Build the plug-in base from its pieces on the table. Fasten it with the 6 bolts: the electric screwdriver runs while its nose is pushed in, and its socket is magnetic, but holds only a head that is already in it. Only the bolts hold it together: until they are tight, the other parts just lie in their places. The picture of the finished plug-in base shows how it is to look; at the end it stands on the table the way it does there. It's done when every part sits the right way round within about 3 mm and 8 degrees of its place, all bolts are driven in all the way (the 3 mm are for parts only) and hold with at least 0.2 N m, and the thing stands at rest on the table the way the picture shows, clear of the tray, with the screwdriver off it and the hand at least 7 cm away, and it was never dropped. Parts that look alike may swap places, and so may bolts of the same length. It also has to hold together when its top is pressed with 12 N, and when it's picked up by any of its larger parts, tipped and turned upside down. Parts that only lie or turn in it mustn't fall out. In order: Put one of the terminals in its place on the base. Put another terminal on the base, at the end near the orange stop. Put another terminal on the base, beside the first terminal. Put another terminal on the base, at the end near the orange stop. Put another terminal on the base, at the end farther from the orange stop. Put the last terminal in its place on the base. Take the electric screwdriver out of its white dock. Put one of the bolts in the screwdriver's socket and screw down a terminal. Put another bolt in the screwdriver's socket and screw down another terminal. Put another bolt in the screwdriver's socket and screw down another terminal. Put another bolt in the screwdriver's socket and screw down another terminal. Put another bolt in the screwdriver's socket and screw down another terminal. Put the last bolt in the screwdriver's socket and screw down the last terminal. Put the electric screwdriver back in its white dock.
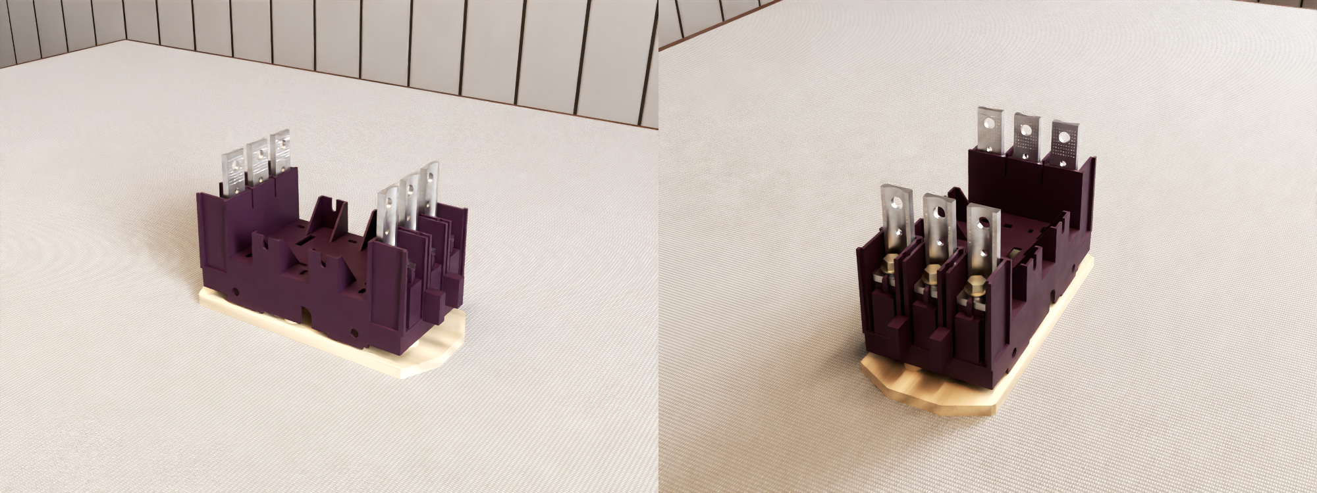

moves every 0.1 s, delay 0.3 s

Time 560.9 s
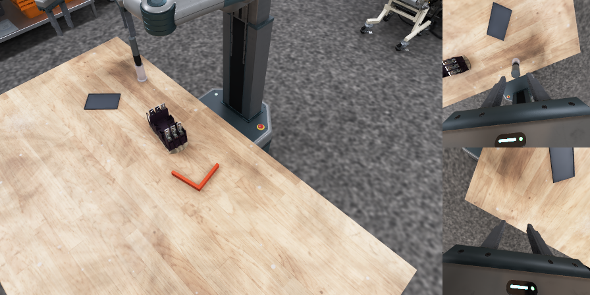C554 R330723576501600501459501409060e359649655 L410707551502600501452500588058e459644481

hold
hold
hold
hold
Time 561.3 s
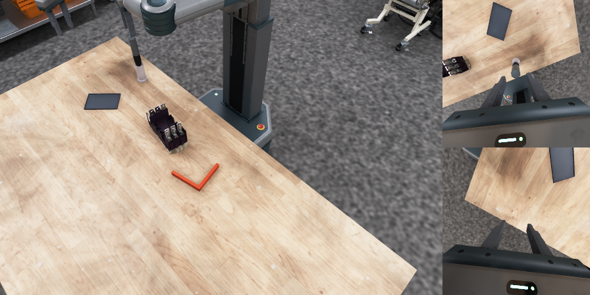C554 R330723576501600501459501409060e359649655 L410707551502600501452500588058e459644481

hold
hold
hold
hold
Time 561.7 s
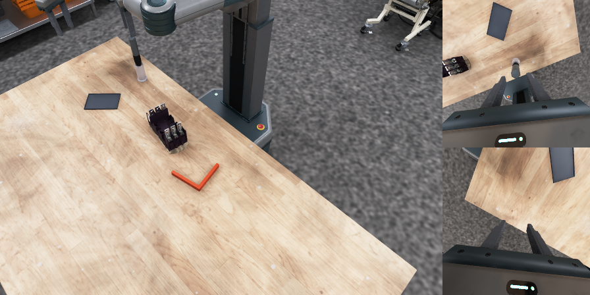C554 R330723576501600501459501409060e359649655 L410707551502600501452500588058e459644481

done
